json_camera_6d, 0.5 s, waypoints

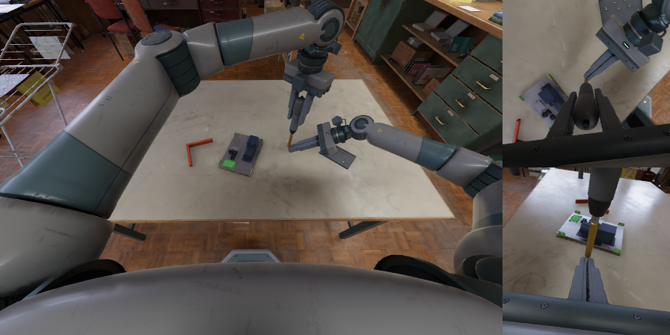R 172 -81 719, -83 22 50, 11 -83 54, 2. L 155 -172 581, 0 55 83, 70 59 -40, 34. Base. Head -1 56. Camera 649, 0 -55 -84
{"right": {"position": [0.172, -0.081, 0.719], "rotation": [-0.542, -0.507, -0.670, 0.106, -0.832, 0.544], "gripper": 0.002}, "left": {"position": [0.155, -0.172, 0.581], "rotation": [0.713, -0.587, 0.385, 0.701, 0.593, -0.395], "gripper": 0.034}, "base": [0.000, 0.000, 0.000], "head": [-0.009, 0.986]}

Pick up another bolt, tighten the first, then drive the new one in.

{"right": {"position": [0.172, -0.081, 0.718], "rotation": [-0.539, -0.507, -0.672, 0.104, -0.832, 0.544], "gripper": 0.000}, "left": {"position": [0.157, -0.170, 0.582], "rotation": [0.655, -0.634, 0.411, 0.756, 0.551, -0.354], "gripper": 0.024}, "base": [0.000, 0.000, 0.000], "head": [-0.011, 0.986]}
